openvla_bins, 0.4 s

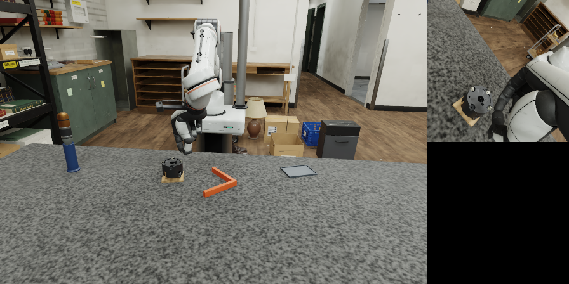R -101 36 935, 0 92 39, -37 -36 85, 0, tips 25 58 154, 27 75 156, 10 62 95, -15 60 84, -30 58 76. Base. Camera 487, 1 -93 -36

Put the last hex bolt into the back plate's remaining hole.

102 142 137 128 157 143 1 128 128 128 128 128 128 128 128 128 128 128 128 128 128 128 128 128 128
